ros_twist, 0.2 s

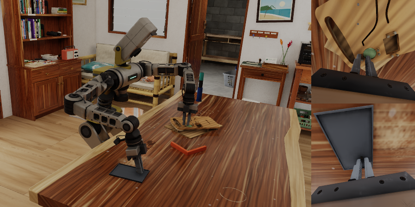R 435 -511 17, 25 4 -97, -21 98 -1, 10. L 459 31 48, 1 -7 -100, 100 4 1, 14. Base. Camera 888 -1469 669, -37 88 -31, 91 41 6

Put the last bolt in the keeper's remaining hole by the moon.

right_twist: {linear: {x: 0.000, y: 0.000, z: 0.000}, angular: {x: 0.00, y: 0.00, z: 0.00}}
right_gripper: {position: 0.010}
left_twist: {linear: {x: -0.004, y: 0.001, z: 0.027}, angular: {x: 0.00, y: 0.00, z: 0.00}}
left_gripper: {position: 0.014}
cmd_vel: {linear: {x: 0.000, y: 0.000}, angular: {z: 0.00}}
